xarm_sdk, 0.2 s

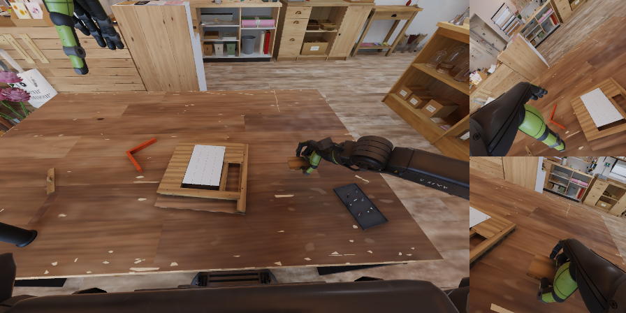R 435 -244 79, 2 36 -93, 100 -4 0, 28, tips 16 18 107, 16 78 108, 6 45 63, -10 42 56, -21 41 51. L 419 218 437, 0 0 -100, -100 0 0, 96, tips 15 12 123, 21 -106 124, 4 -106 125, -13 -107 122, -28 -104 102. Base. Head -2 50. Camera 98 -3 531, 64 -2 -77, -4 -100 0
right.set_servo_cartesian([435.5, -243.9, 79.1, 179.9, -21.2, 87.6])
right.set_gripper_position(249)
right.move_thumb(16.2, 18.1, 107.1)
right.move_index(16.1, 77.5, 107.6)
right.move_middle(6.3, 44.9, 62.8)
right.move_ring(-9.8, 42.5, 56.0)
right.move_little(-21.3, 41.5, 51.0)
left.set_servo_cartesian([419.4, 218.0, 436.6, 179.8, 0.1, -90.0])
left.set_gripper_position(850)
left.move_thumb(15.0, 12.0, 123.1)
left.move_index(21.1, -105.6, 124.2)
left.move_middle(4.0, -106.2, 125.3)
left.move_ring(-12.6, -106.9, 121.5)
left.move_little(-28.2, -104.4, 102.2)
base.move(0.0, 0.0, 0.0)
head.move(-2.0, 50.0)

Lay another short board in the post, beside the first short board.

right.set_servo_cartesian([437.2, -230.5, 83.5, 180.8, -22.7, 87.3])
right.set_gripper_position(116)
right.move_thumb(16.2, 24.9, 104.8)
right.move_index(17.0, 70.7, 105.7)
right.move_middle(6.3, 44.2, 63.4)
right.move_ring(-9.9, 42.3, 55.8)
right.move_little(-20.9, 40.8, 51.3)
left.set_servo_cartesian([419.2, 218.1, 436.6, 179.8, 0.1, -90.0])
head.move(-2.1, 50.1)
